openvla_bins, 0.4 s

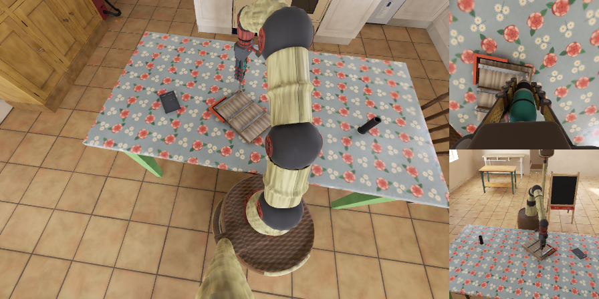R 89 -404 938, -1 40 92, 57 -75 33, 34. Base. Camera 1623, 0 -40 -92

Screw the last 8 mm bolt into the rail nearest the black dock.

129 129 130 128 128 128 2 128 128 128
